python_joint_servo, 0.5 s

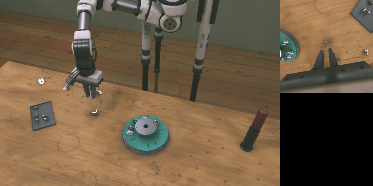R joints 80 106 -91 105 -76 83 26, 682 -222 124, 4 0 -100, -3 -100 0, 16. Torso joints 556. Base. Camera 1332 214 869, -68 -23 -70, -31 95 -1
arm.servo_j([1.404, 1.843, -1.595, 1.838, -1.331, 1.444, 0.449])
arm.gripper.move(0.016)
torso.move(0.556)
base.move(0.000, 0.000, 0.000)

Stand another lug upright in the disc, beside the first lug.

arm.servo_j([1.546, 1.675, -1.541, 1.921, -1.411, 1.293, -0.196])
